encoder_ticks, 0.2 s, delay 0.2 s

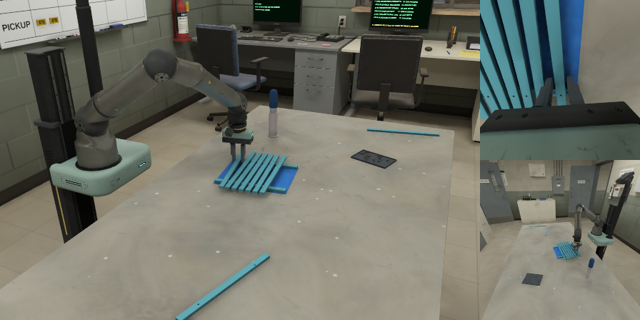R joints 4 51 54 103 -51 54 -28, 466 298 26, 0 2 -100, -98 -19 0, 25. Torso joints 430. Base. Camera 1145 -1056 725, -40 81 -42, 90 44 -2
2092,2633,2667,3221,1466,2657,1734,25,430,0,0,2048

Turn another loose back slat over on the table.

2088,2594,2659,3238,1446,2627,1773,25,430,0,0,2048
